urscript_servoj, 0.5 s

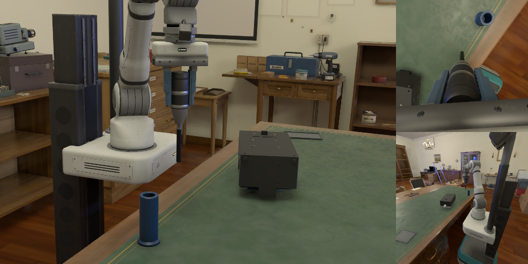R joints 53 24 77 0 78 4, 403 -458 283, 1 -1 -100, -84 -54 -1, 38. Torso joints 380. Base. Camera 771 -1409 461, -31 92 -24, 94 33 3
servoj([0.9302, 0.4233, 1.3371, 0.0022, 1.3699, 0.0676])
rq_move(168)
set_torso([0.380])
set_base([0.000, 0.000, 0.0000])

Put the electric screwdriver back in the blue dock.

servoj([1.0461, 0.6380, 1.0251, 0.0048, 1.4637, 0.0050])
rq_move(191)
